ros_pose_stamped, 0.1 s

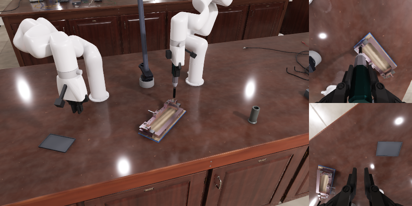R 530 -427 270, 0 0 -100, -50 -87 0, 16. L 309 85 246, 0 -1 -100, 100 -4 0, 30. Camera 1365 -339 839, -78 23 -58, 28 96 0
right_pose: {position: {x: 0.5299, y: -0.4269, z: 0.2699}, orientation: {x: -0.966, y: 0.260, z: -0.001, w: 0.002}}
right_gripper: {position: 0.0157}
left_pose: {position: {x: 0.3092, y: 0.0845, z: 0.2457}, orientation: {x: 0.720, y: 0.694, z: -0.003, w: 0.003}}
left_gripper: {position: 0.0298}

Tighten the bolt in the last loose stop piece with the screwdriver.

right_pose: {position: {x: 0.5299, y: -0.4267, z: 0.2699}, orientation: {x: -0.966, y: 0.260, z: -0.001, w: 0.002}}
left_pose: {position: {x: 0.3091, y: 0.0854, z: 0.2419}, orientation: {x: 0.721, y: 0.693, z: -0.002, w: 0.001}}
left_gripper: {position: 0.0000}
